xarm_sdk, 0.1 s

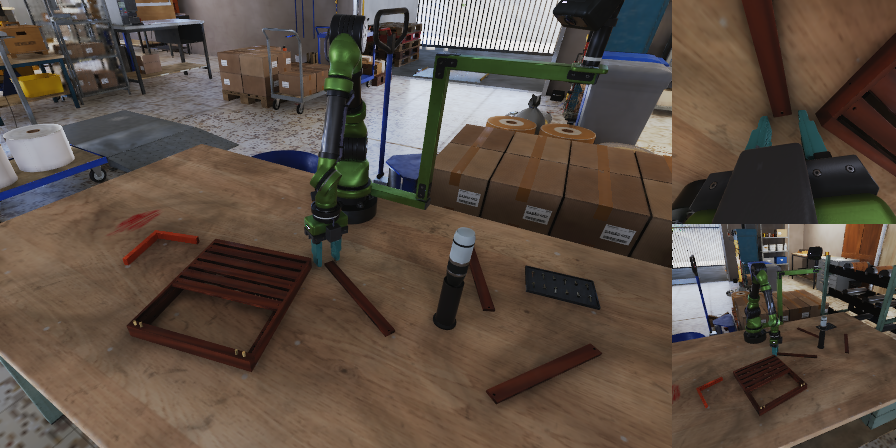R 256 73 14, 0 0 -100, 87 -50 0, 40. Camera 871 459 586, -72 -42 -54, -51 86 1
arm.set_servo_cartesian([256.0, 73.2, 14.4, -180.0, 0.2, 60.2])
arm.set_gripper_position(365)

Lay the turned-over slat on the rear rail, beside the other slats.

arm.set_servo_cartesian([256.0, 73.2, 17.4, -180.0, 0.2, 60.2])
